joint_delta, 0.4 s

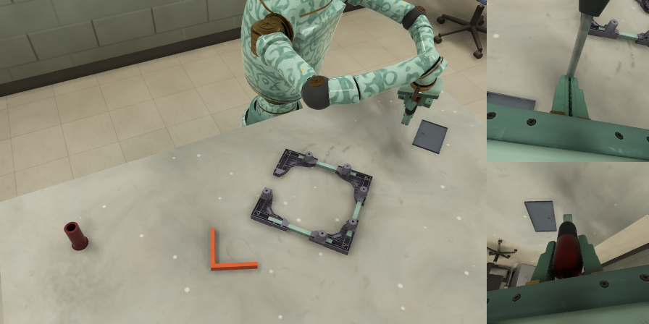R joints 104 32 -75 81 143 -108 -25, 568 -105 250, -8 42 -90, -94 -34 -8, 32. L joints 79 30 -80 93 106 -46 161, 554 -27 100, 13 -79 -60, -99 -17 0, 2. Torso joints 233. Base. Camera 774 -1204 1086, -41 51 -75, 78 63 0

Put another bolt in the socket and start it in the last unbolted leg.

R536511442506513551737468 L500500499500499500501499 B500500500
